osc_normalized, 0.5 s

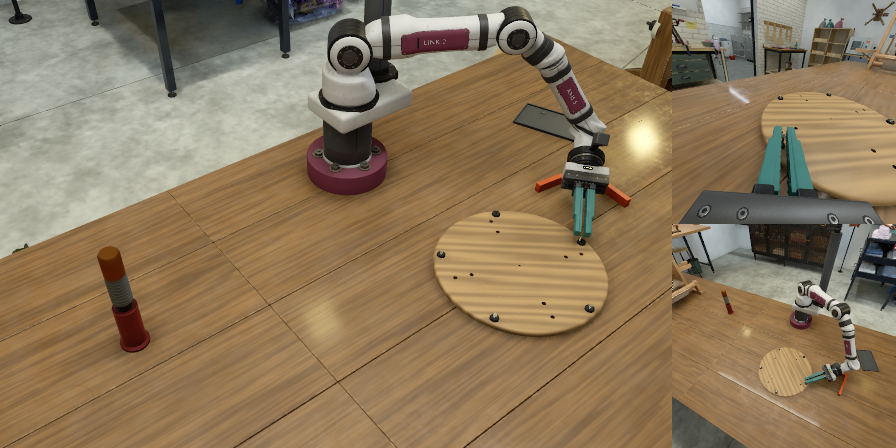R 445 208 41, 61 -74 -29, -77 -64 0, 6. Camera 895 -709 867, -59 45 -67, 60 80 1

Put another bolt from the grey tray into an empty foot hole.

[0.006, 0.018, -0.033, 0.000, 0.000, 0.000, 0.87]
